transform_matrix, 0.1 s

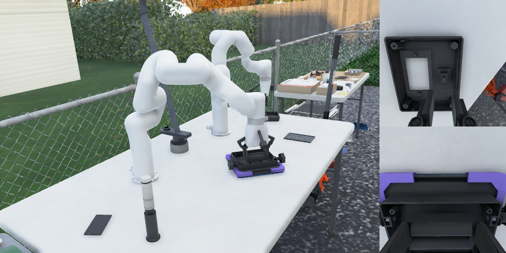R 455 -3 76, -1 0 -100, -71 -71 0, 89. L 166 737 108, -1 0 -100, -45 89 0, 26. Camera 1039 -1213 677, -59 74 -32, 80 60 -7
right matrix: 0.706 -0.709 -0.006 0.455 -0.709 -0.706 -0.001 -0.003 -0.004 0.005 -1.000 0.076; gripper: 0.089
left matrix: -0.894 -0.448 -0.009 0.166 -0.448 0.894 0.001 0.737 0.007 0.004 -1.000 0.108; gripper: 0.026

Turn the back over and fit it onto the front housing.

right matrix: 0.705 -0.709 -0.004 0.455 -0.709 -0.705 0.002 -0.003 -0.004 0.001 -1.000 0.081
